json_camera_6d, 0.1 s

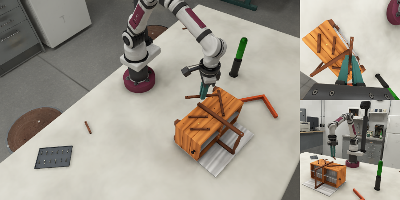R 205 -21 911, 4 57 82, -8 -82 57, 9. Camera 921, -6 -63 -78
{"arm": {"position": [0.205, -0.021, 0.911], "rotation": [-0.996, 0.086, -0.014, -0.079, -0.816, 0.573], "gripper": 0.009}}

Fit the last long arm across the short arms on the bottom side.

{"arm": {"position": [0.195, 0.023, 0.886], "rotation": [-0.999, 0.042, 0.029, -0.015, -0.791, 0.612], "gripper": 0.005}}
